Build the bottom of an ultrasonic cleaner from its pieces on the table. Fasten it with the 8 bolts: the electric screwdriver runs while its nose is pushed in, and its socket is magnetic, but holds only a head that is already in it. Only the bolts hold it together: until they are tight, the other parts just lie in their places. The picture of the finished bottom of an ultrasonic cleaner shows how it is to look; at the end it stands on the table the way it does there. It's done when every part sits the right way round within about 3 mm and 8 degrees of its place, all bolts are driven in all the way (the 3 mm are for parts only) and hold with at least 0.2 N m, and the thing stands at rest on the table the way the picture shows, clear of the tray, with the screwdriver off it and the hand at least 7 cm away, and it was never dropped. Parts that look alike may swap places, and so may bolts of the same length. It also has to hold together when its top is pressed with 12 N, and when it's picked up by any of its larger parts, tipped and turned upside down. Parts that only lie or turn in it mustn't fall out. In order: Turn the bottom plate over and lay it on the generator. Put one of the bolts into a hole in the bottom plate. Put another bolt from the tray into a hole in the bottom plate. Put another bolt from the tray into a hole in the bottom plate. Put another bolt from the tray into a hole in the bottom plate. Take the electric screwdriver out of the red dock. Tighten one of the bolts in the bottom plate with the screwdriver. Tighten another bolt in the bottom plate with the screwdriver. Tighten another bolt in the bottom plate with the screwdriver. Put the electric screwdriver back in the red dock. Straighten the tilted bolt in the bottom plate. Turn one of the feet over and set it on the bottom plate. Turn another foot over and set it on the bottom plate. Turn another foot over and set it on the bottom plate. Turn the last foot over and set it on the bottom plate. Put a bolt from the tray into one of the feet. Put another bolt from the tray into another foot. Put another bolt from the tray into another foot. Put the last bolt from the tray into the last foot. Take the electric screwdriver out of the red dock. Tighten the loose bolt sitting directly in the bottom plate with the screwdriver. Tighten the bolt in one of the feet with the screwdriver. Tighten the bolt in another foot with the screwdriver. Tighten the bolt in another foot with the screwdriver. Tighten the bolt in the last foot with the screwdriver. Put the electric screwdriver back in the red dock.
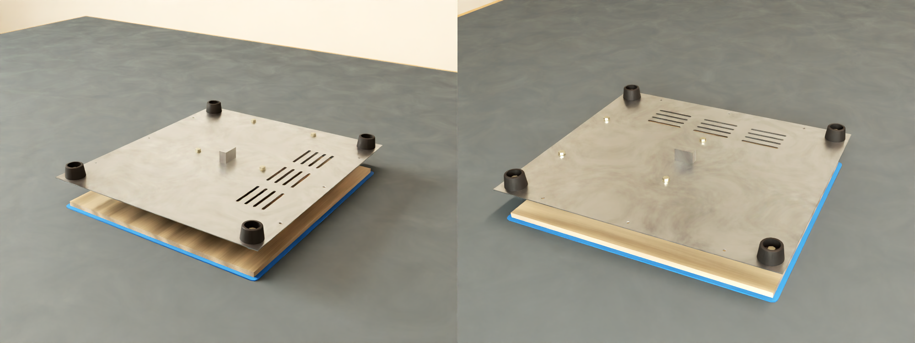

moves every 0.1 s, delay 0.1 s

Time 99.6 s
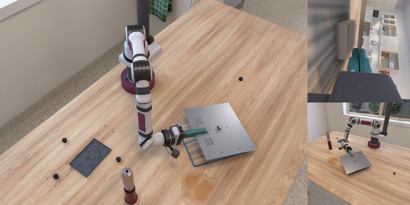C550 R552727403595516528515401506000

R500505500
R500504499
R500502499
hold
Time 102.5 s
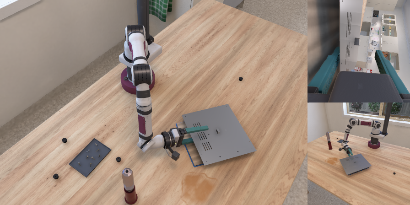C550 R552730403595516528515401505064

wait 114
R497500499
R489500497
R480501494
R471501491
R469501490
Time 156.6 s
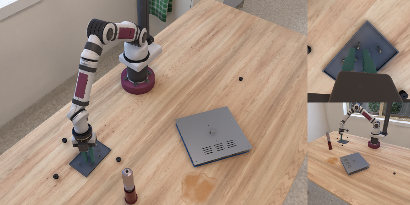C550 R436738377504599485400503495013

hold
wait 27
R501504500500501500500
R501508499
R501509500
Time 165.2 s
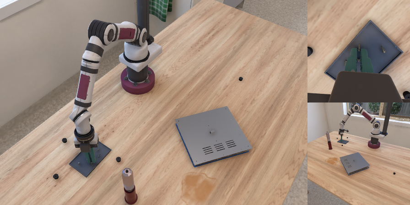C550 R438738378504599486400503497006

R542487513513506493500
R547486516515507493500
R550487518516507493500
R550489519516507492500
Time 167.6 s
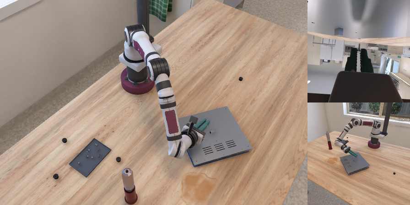C550 R556727416560534572423503563006

R505512501502501499500
R501507500
R500502500
hold
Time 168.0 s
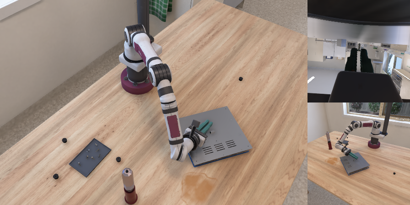C550 R558730417561532572423502564006

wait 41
R500501500
R500502500
R500503500
hold
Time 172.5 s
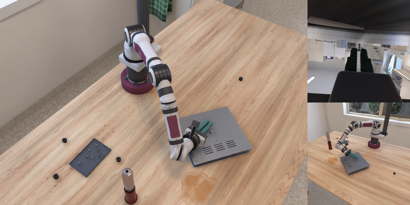C550 R558730417561532572423502564006

R500502500
R500502500
R500502500
R500502500
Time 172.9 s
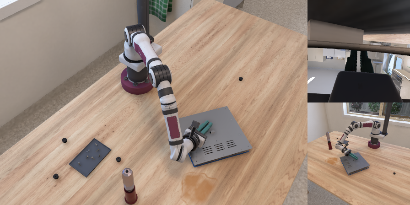C550 R558731417561532572423502564006

hold
R500502500
hold
R500502500
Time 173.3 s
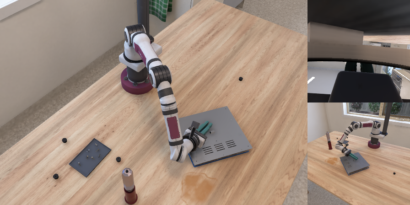C550 R558732417561533572423502564006

hold
R500502500
hold
R500502500
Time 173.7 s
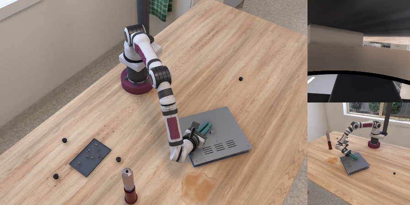C550 R558733417561532572423502564006

R500502500
hold
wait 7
R500502500499500500515
R500502500499500500507
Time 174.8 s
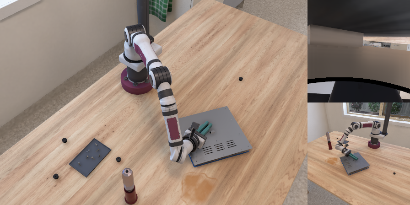C550 R558733417561532573423502564006

hold
hold
hold
hold
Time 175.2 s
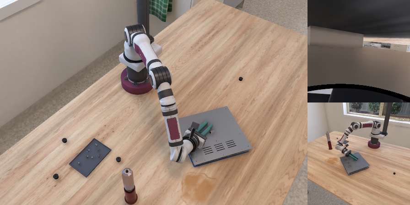C550 R558733417561532572423503564013

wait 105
R497494499499500501500
R493487497498501502497
R481486493495501505507
R468489490492501509500
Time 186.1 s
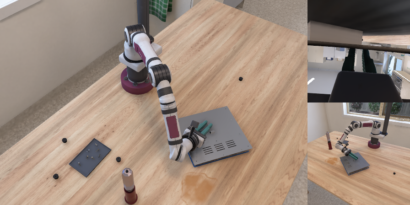C550 R556731416561534571424502565010

R457492489490502511500
R452494489489502512500
R450497489488501513500
R449500488488501514500
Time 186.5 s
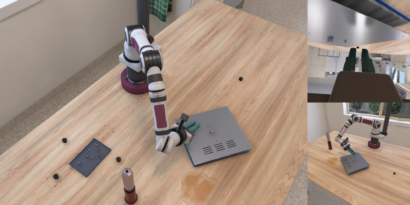C550 R541727412558552563426501567010

R448502489488501514500
R448503490488502514500
R448504489488502514500
R448505488488502514500
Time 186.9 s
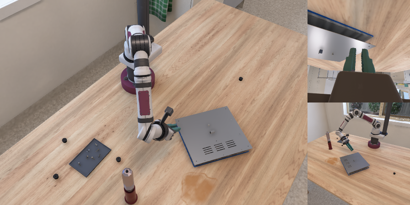C550 R518727408547573549429499570010

R447505488487501514500
R446504488487502514500
R446504488487502515500
R446504487488502515500
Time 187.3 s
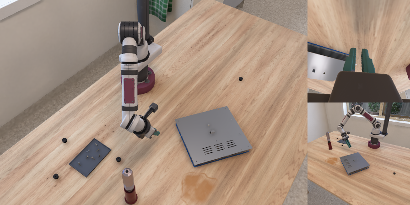C550 R499728405536587535432499573010

R447504487488502515500
R447504488487502515500
R448506489487502515500
R448506488487502515500
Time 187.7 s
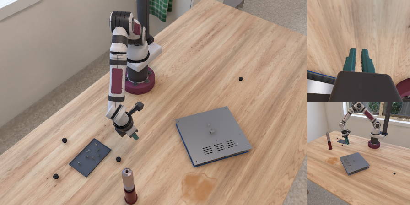C550 R478730400519597518435498576010

R447506487487502514500
R446506487487502514500
R450507488487502513500
R457508489488502511500
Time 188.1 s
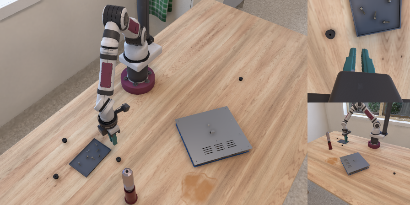C550 R457733396500600500438500578010

R472510493492501508500
R486512496
R496510498498500502500
hold
